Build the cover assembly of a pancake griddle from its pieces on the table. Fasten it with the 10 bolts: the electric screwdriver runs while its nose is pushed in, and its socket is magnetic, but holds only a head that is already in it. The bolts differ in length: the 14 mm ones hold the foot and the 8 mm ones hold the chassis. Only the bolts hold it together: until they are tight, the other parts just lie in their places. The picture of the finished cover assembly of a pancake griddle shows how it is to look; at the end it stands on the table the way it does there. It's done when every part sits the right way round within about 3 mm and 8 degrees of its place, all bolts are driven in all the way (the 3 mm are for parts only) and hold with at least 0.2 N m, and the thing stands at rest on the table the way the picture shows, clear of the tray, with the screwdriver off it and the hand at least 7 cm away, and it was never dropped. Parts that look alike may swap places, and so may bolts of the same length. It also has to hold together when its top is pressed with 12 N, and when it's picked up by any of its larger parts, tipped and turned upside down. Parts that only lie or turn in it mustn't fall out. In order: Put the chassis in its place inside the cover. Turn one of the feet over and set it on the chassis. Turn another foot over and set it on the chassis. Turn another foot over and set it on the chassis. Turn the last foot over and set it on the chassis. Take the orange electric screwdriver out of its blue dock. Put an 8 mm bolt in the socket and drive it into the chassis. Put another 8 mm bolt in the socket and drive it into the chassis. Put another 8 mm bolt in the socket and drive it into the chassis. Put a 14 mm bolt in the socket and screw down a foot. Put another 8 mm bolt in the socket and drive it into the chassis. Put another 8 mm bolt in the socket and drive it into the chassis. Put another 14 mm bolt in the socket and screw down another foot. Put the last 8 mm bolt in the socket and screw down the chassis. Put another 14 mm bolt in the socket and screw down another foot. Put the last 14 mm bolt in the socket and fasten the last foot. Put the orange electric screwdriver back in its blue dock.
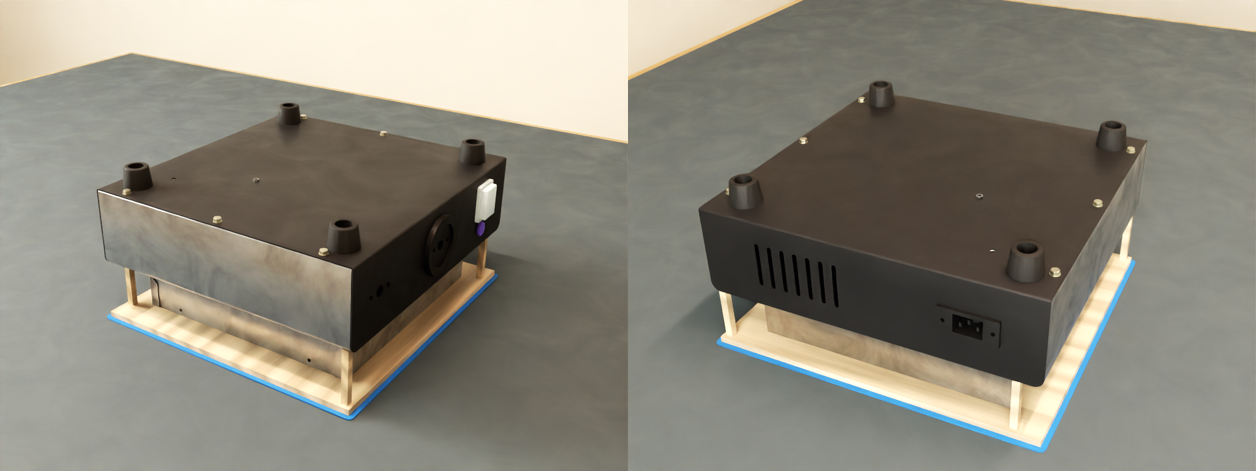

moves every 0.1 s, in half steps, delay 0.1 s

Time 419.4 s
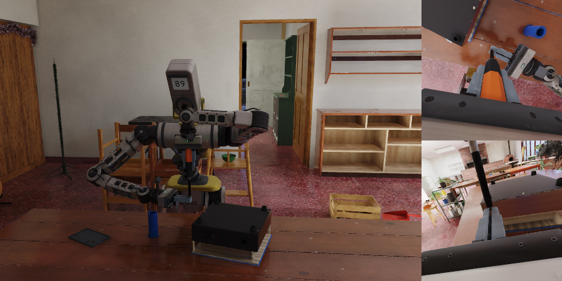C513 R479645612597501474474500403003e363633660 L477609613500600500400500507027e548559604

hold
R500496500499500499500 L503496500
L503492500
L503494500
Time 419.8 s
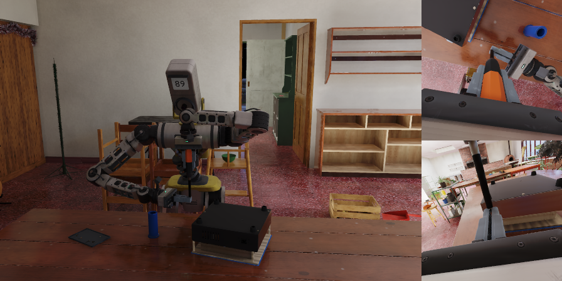C513 R479645612597501474474500403003e363633660 L478609613500600500400500507027e549560604

L503500500
L503506500
L501510499
L501510499
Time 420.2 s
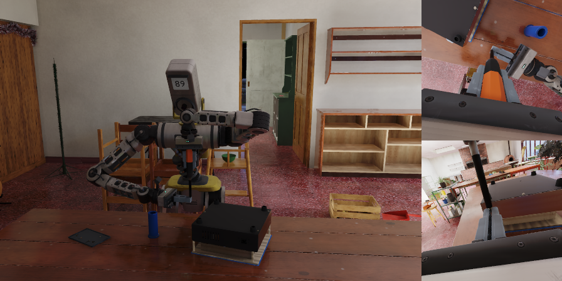C513 R479645612597501474474500403003e363633660 L478610613500600500400500507027e549560604

L500510500
L500510500
hold
L500504500
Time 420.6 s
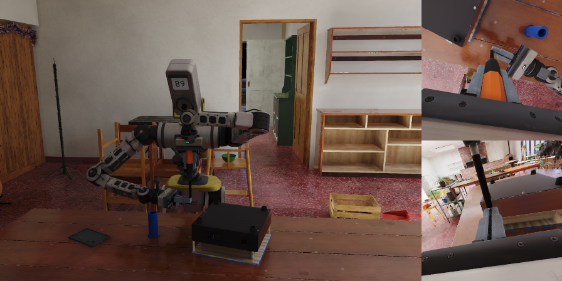C513 R479646612596502474474500404003e363633660 L478611613500600500400500507027e549560604

L500500500
L500498500
L500498500
hold
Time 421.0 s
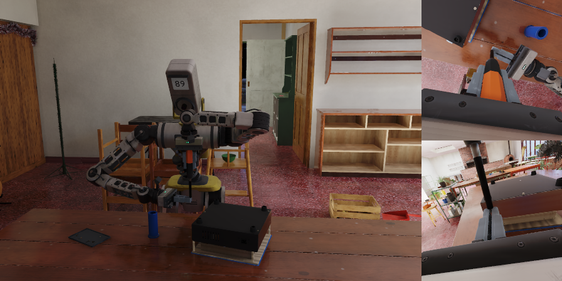C513 R479645612597501474474500403003e363633660 L478610612500600500400500507027e549560604

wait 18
R500498500500500500514
R500498500500500500505 L500500500
R500498500500500500497
R500502500500500500497 L500496500
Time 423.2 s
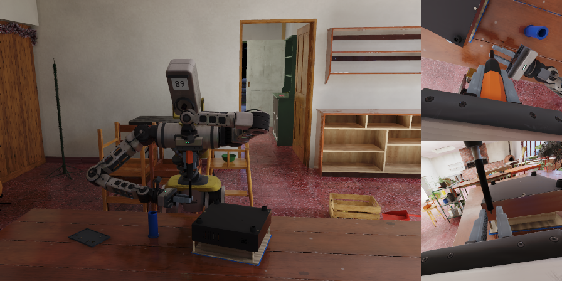C513 R479645612597501474474500403017e363633660 L478610612501600500400501507027e549560604

R500502500500500500497
R500502500500500500497
R500500500500500500497
R500500500
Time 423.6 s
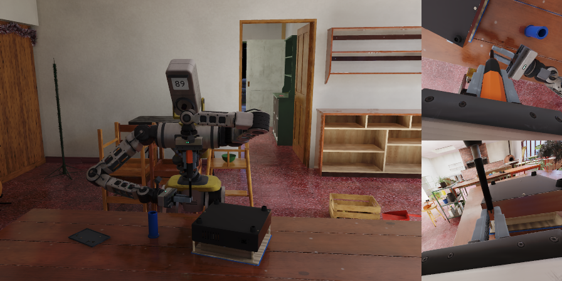C513 R479645612597501474474500403011e363633660 L478610612500600500400500507027e549560604

hold
R500500500500500500509
R500500500500500500515
hold
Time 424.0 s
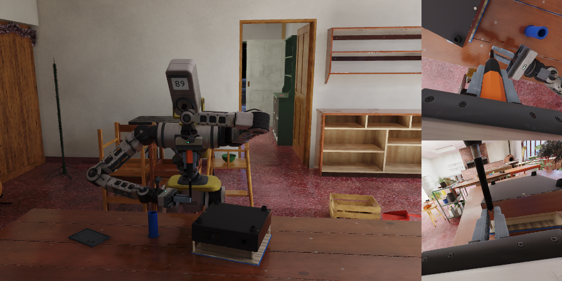C513 R479645612597501474474500403010e363633660 L478610612500600500400500507027e549560604

R500500500500500500497
hold
R500500500500500500497
hold
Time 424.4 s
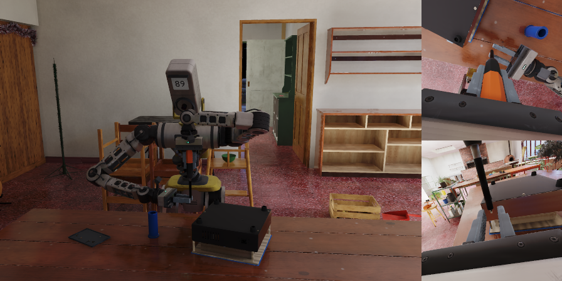C513 R479645612597501474474500403022e363633660 L478610612500600500400500507027e549560604

R500500500500500500497
hold
R500500500500500500497
hold
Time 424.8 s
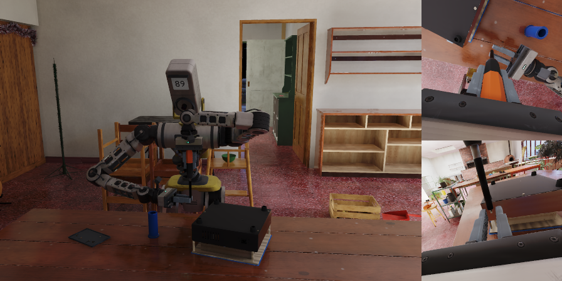C513 R479645612597501474474500403016e363633660 L478610612500600500400500507027e549560604

hold
L500494500
L500490500
L503480494
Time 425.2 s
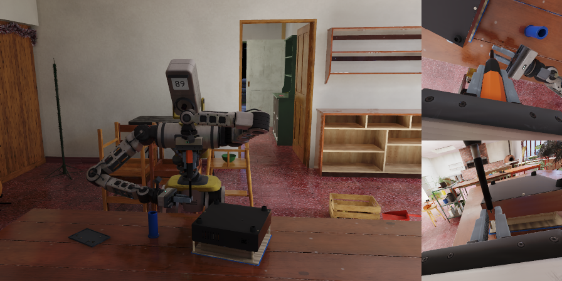C513 R479645612597501474474500403013e363633660 L478610612500600500400500507027e549560604

R497500500 L504468484
R484500504 L510466462
R465496507 L513472436
R443490505510500504500 L516484417
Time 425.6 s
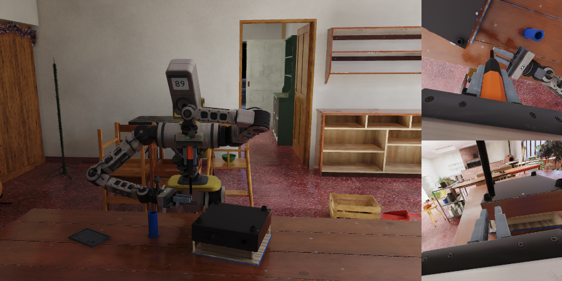C513 R478645612597501474474500403013e362633661 L479604608500600500400500507027e550559605

R428480501520502509500 L513492405
R427478491531502514500 L513496408
R435482480540504520500 L515500421
R439486473544506521503e468400484 L514500429e496502499
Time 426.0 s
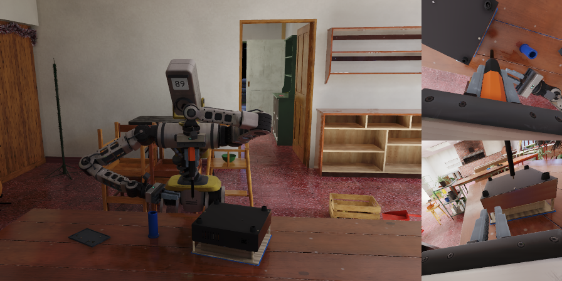C513 R464642612596510474473511404013e352618664 L482602590500600501400500507027e551562604

R438494471545510523500e477418497 L512502435
R438500471547512524497 L510502439
R435504469549516524500 L510506445
R422510464554522529500 L509516452
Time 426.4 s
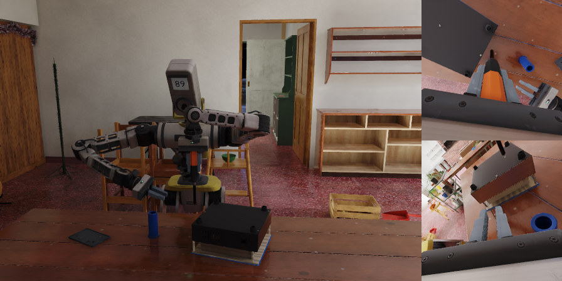C513 R451640606591534475463536414012e347599662 L485603575500600501400500507027e550563603

R410518460558528533497 L504528459
R403526459558536536500 L502528470
R401532460556540537500 L500520483
R403532461555544538500 L500508494
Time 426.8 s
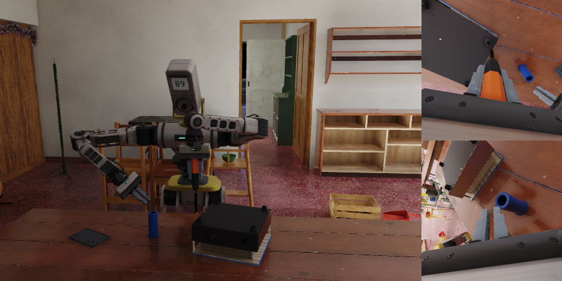C513 R432644598575563479438554443009e346590663 L486608566501600501400501507027e548566601

R404534460551546540500
R405538461546550541500
R404544463541554541500
R405552464534554543500
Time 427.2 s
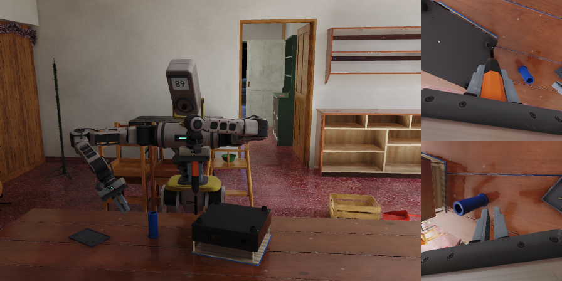C513 R411651590547587486412545489009e347586656 L486609566501600500400501507027e548566601

R408558464529554541500
R417564467524550538500e529496441
R431564473518544535500
R451552481510530527500
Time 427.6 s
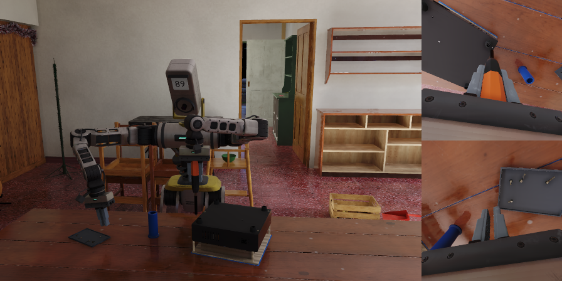C513 R391663583515599495407516533009e352585646 L486609566501600500400501507027e548566601

R468540490506518517500
R484524496503510508500
hold
hold
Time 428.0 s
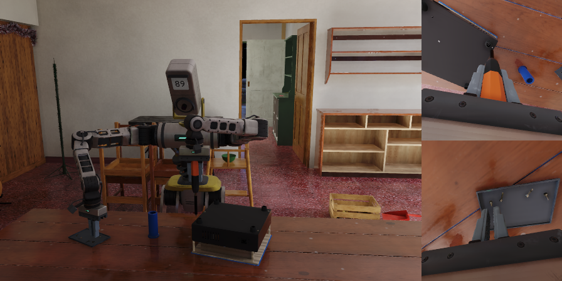C513 R383672580500600500412500548009e355586639 L486609566501600500400501507027e548566601

hold
hold
hold
hold
hold
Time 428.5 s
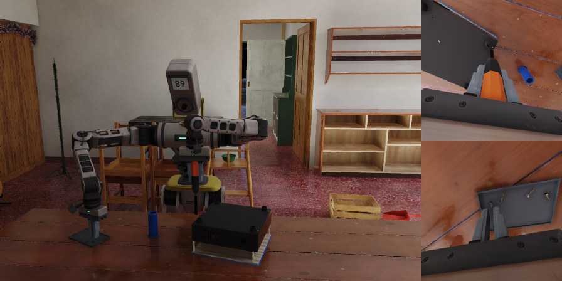C513 R383672580500600500412500548009e356586639 L486609566500600500400500507027e548566601

hold
hold
hold
hold
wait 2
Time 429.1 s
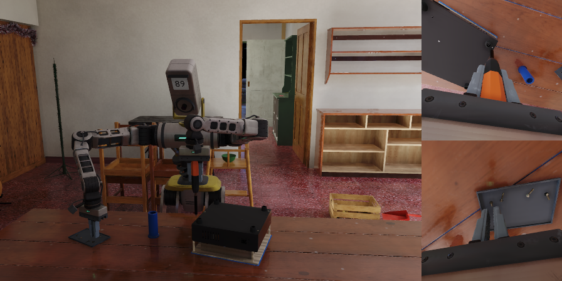C513 R383672580500600500412500548009e356586639 L486609566501600500400500507027e548566601

hold
hold
hold
hold
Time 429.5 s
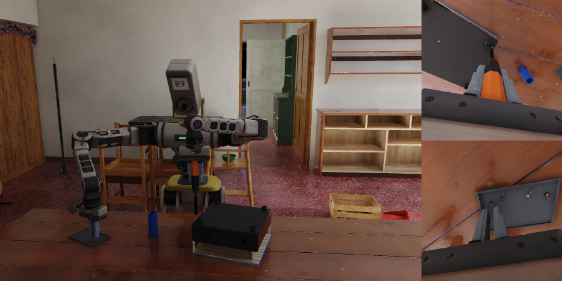C513 R383672580500600500412500548009e356586639 L486609566500600500400500507027e548566601

hold
hold
hold
R500502500 L499500499
R500506500500504500500 L499504496
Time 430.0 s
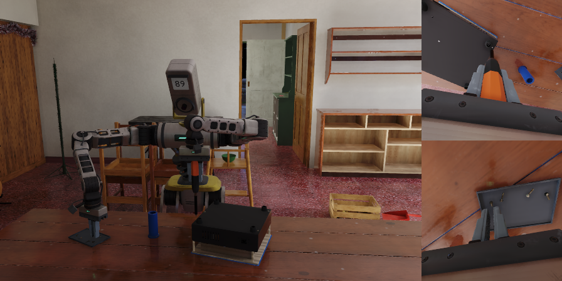C513 R383672580500600500412500548009e356586639 L486609566500600500400500507027e548566601

R501512501500508500500 L499512493
R501514501501508499500 L500518492
R500516500 L501518496
R501514499500502500500 L501514499
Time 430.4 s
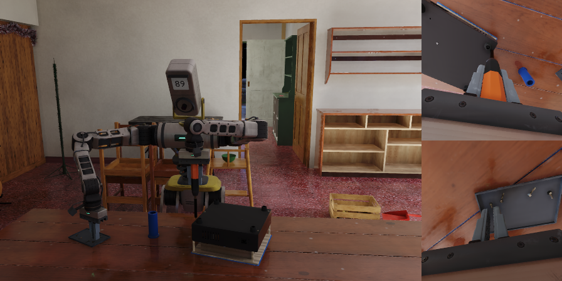C513 R383674580500600500415500552009e356587639 L486612564501600500400501507027e547568601

R500514500 L500508500
R499512501 L499504499
R499510501 L499502499
R501506501 L501502499
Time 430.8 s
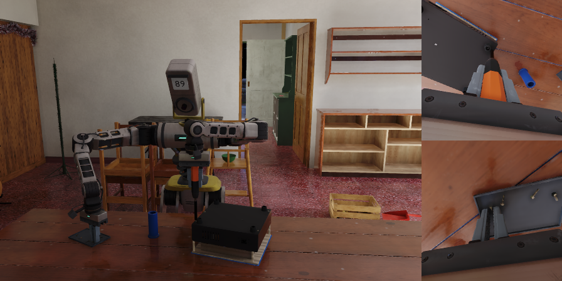C513 R383677580500600500415500553009e356589638 L486614564501600500400501507027e547569600

R501502501500500500491 L504502501
L504502504
L503502506
L500504506
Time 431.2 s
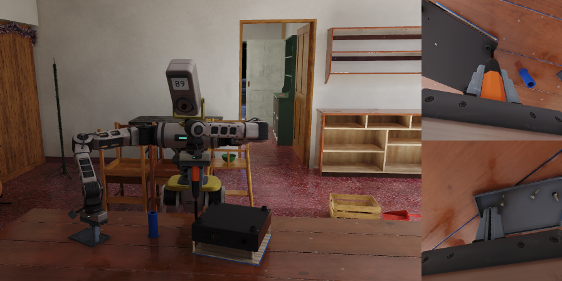C513 R383677580500600500415500553002e356589638 L487614564500600500400500507027e548569600

L497504506
L494504500
L494504497
L497504494
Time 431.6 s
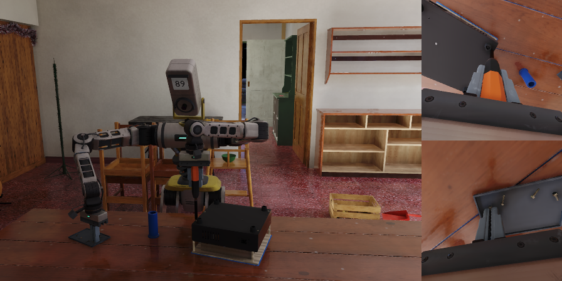C513 R384677580500600500415500553002e356589638 L486614565501600500400501507027e548569601

hold
L500500497
hold
L500500500
hold
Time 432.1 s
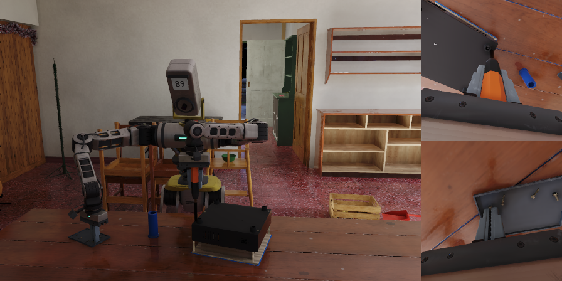C513 R384677580500600500415500553002e356589638 L486615564501600501400501507027e547569600

hold
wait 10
R500498500 L500500500
R500490500 L500502500
R503472503499496496500 L500508500
